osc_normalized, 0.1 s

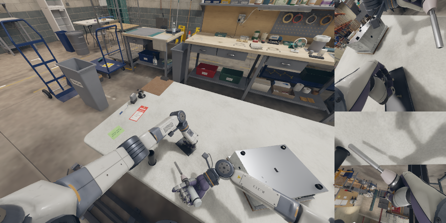R 274 0 877, -34 92 21, -35 9 -93, 0, tips 16 42 123, 17 49 125, 6 41 75, -10 39 73, -22 38 71. L 549 -62 771, 0 0 -100, 43 90 0, 0, tips 18 -40 106, 19 -54 107, 7 -45 65, -10 -43 58, -22 -41 52. Base. Camera 132 12 1467, 71 11 -70, 15 -99 0

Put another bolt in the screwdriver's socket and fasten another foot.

[0.000, 0.000, 0.000, 0.000, 0.000, 0.000, 1.00, 0.000, 0.000, 0.000, 0.000, 0.000, 0.000, 0.000, 0.000, 0.000, 0.000, 0.000, 0.000, 0.000, 0.000, 0.000, 0.000, 0.000, 0.000, 0.000, 0.000, 0.000, 1.00, 0.000, 0.000, 0.000, 0.000, 0.000, 0.000, 0.000, 0.000, 0.000, 0.001, 0.007, 0.012, 0.000, 0.000, 0.000, 0.000, 0.000, 0.000]
